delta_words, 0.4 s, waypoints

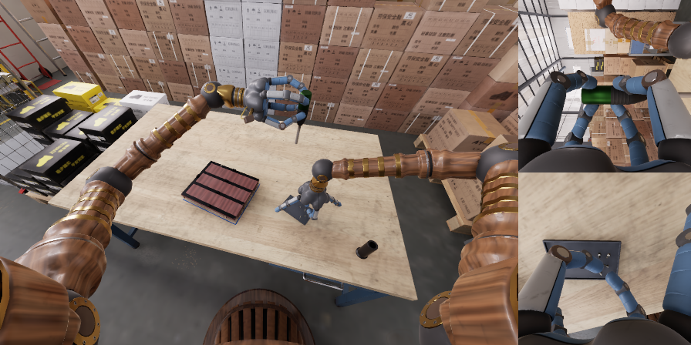R 228 790 432, 0 100 1, 10 1 -100, 13, tips 0 -16 163, 146 0 157, 0 16 163, -146 0 158. L 132 308 528, 98 1 -18, -13 71 -69, 43, tips 0 33 177, 32 1 177, -1 -30 177, -30 -1 177. Base. Head 0 50. Camera 834, 0 77 64, 100 0 0

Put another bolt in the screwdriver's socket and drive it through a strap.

R right 2 down 5 cw 1 close 1t500501500i500500500m500500500r500500500 L right 0 close 15t497478488i467481478m519534478r531519481 B500500500 E499501
